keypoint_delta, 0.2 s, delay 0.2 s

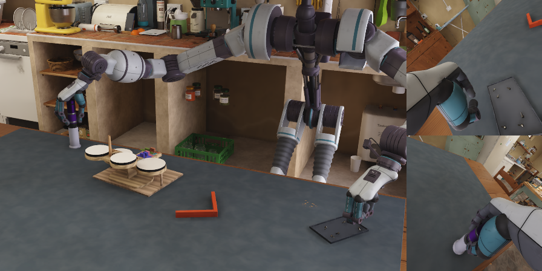R -541 664 1864, 3 100 -1, -94 3 -34, 29, tips 22 34 153, 34 82 154, 9 84 154. L 443 717 1159, 0 100 0, 78 0 63, 0, tips 24 -44 134, 27 -72 136, 9 -54 93. Base. Camera 1547, 0 37 93, 100 0 0

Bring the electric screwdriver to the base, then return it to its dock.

R500499500518500506484501494t500490500i499511500m500510500 L501500500t500500500m500500500 B500500500
